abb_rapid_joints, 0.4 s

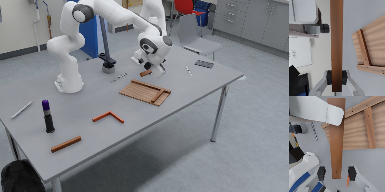R joints 4 25 31 106 5 78 -57, 489 -29 215, -50 1 -86, 86 1 -50, 46. L joints 25 1 13 147 -143 33 77, 469 63 193, 84 -26 -48, -50 0 -87, 16. Camera 1582 -1088 986, -61 58 -54, 67 74 4
T_ROB_R: MoveAbsJ [4.4,24.6,31.0,105.5,5.4,78.5,-57.0], vmax, fine, tool0;
T_ROB_R: g_MoveTo 45.7;
T_ROB_L: MoveAbsJ [25.2,1.3,13.4,146.9,-143.3,33.0,76.8], vmax, fine, tool0;
T_ROB_L: g_MoveTo 16.5;

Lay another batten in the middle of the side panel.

T_ROB_R: MoveAbsJ [4.6,24.4,31.1,108.5,5.6,75.5,-57.1], vmax, fine, tool0;
T_ROB_L: MoveAbsJ [25.2,1.3,13.4,146.9,-143.4,33.0,76.8], vmax, fine, tool0;
T_ROB_L: g_MoveTo 0.1;
